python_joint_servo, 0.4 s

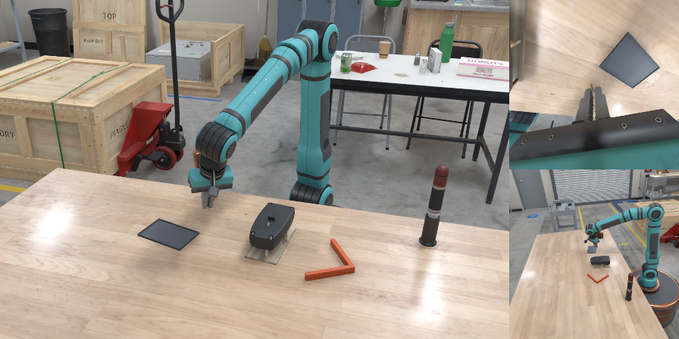R joints 18 0 112 -17 78 132, 553 -228 102, -24 -22 -95, 58 -81 5, 6. Camera 1648 192 787, -87 -23 -44, -26 97 1
arm.servo_j([0.316, -0.004, 1.950, -0.294, 1.362, 2.299])
arm.gripper.move(0.006)

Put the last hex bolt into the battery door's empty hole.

arm.servo_j([0.160, -0.040, 2.002, -0.514, 1.424, 2.236])
arm.gripper.move(0.000)
